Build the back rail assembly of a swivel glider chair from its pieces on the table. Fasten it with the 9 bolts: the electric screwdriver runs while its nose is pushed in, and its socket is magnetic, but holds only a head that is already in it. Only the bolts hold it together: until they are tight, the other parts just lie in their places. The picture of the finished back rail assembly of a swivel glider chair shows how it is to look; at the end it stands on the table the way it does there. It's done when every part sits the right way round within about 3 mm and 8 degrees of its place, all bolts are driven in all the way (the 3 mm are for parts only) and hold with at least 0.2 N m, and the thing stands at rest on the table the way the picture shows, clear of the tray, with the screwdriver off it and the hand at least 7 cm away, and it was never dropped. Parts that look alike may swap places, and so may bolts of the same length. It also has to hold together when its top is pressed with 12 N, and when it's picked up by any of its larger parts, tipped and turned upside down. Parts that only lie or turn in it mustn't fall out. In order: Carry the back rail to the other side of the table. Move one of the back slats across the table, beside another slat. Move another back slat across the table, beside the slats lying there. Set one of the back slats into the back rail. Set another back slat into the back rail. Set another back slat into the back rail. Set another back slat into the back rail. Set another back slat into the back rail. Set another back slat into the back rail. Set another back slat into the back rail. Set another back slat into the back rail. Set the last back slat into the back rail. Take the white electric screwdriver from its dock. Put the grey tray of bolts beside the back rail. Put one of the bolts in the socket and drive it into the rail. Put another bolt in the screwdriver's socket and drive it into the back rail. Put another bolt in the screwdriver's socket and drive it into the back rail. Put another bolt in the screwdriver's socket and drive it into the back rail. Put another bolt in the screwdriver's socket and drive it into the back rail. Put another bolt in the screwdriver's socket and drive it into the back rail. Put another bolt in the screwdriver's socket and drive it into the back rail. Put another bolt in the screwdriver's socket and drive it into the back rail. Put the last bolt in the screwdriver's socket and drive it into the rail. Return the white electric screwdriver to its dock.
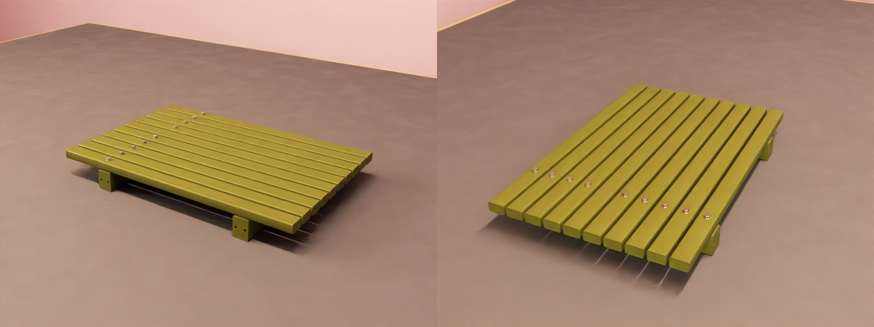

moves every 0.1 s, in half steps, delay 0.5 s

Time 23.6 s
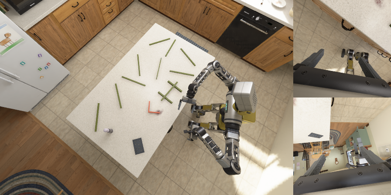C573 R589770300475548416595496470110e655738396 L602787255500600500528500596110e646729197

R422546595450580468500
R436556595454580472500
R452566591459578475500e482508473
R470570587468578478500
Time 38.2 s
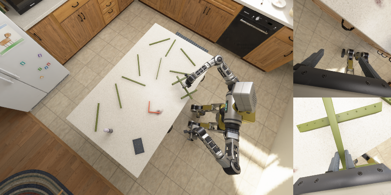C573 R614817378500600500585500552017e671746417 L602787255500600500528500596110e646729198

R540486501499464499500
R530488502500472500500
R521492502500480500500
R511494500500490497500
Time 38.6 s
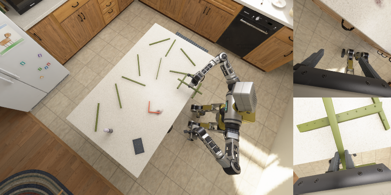C573 R629812379500600500550500587017e684745425 L602787255500600500528500596110e646729198

hold
R500498500
hold
hold
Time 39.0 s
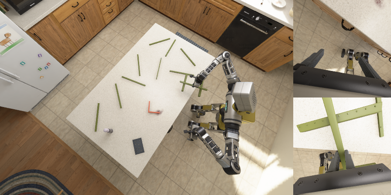C573 R636810379500600500529500596017e690745427 L602787255500600500528500596110e646730198

hold
B500500499
R503500503 L499500504 B500500495
R506498506500502500500 L497500508500502500500 B500500489
R511498509500504500500 L494500514500504500500 B500500483
R514498512500504500500 L493500518500506500500 B500500478
R514500512500504500500 L494500520 B500500473
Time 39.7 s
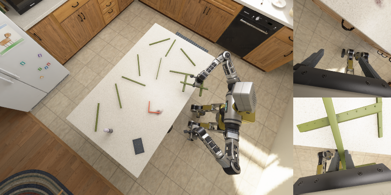C573 R637810380501600500528500596017e690745427 L602787255500600500528500596110e646730198

R514498512500506500500 L494500520500504500500 B500500467
R515498510500506497500 L494498520500506500500 B500500462
R515498510500504497500 L495500518500506500500 B500500457
R515498510500504500500 L497500517 B500500452
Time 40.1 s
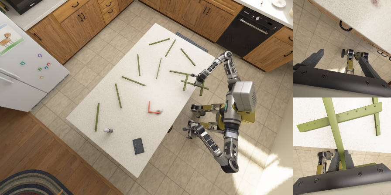C573 R641810383501600500532500595017e696745428 L600787260500600500532500595110e642728201

R514498509500504500500 L498500518501504501500 B500500447
R515498507500504500500 L498500518501504501500 B500500443
R514498506500504500500 L498500516500504500500 B500500439
R513498504499504499500 L500500514500504500500 B500500436
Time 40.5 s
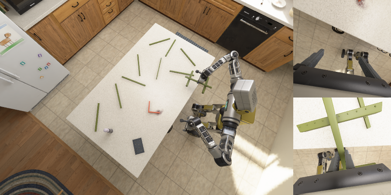C573 R652810391501600500545500589017e712747430 L596787276501600500545500589110e630726213

R514498503499504499500 L501500516500504500500 B500500432
R513498502501504499500 L501500513500504500500 B500500428
R513500502 L501498513 B500500425
R510500502500502500500 L503498511500502500500 B500500423
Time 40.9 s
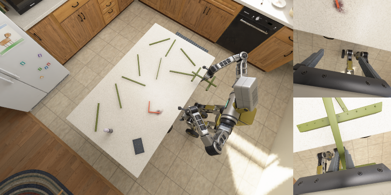C573 R671810401501600500561500579017e737748428 L593787298500600500561500579110e616724230

R510498502499504499500 L504500510500502500500 B500500421
R508498500 L504502507501502499500 B500500419
R507498499500502500500 L503500506501502499500 B500500418
R507498499 L503500506500502500500 B500500416
